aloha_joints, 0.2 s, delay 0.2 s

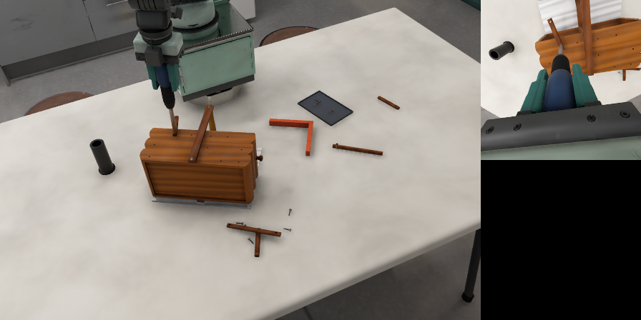R joints 12 15 -14 116 1 51 7, 352 -202 317, -6 -3 -100, 55 83 -6, 34. Camera 1240 -337 920, -67 22 -70, 39 92 -8
[0.216, 0.268, -0.242, 2.024, 0.009, 0.894, 0.125, 0.36]

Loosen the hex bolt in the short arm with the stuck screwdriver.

[0.187, 0.265, -0.249, 2.061, -0.037, 0.835, 0.170, 0.00]
